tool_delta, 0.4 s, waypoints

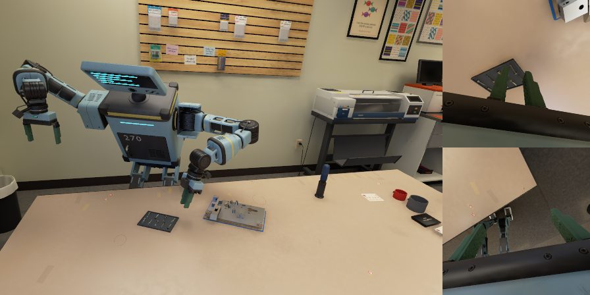R -722 440 1024, 0 100 0, -100 0 7, 110. L -109 654 934, -26 95 -19, 54 -2 -84, 25. Base. Camera 731, 3 38 92, 100 -7 0

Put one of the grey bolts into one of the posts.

R500500500 L483493509521491552500 B500500500
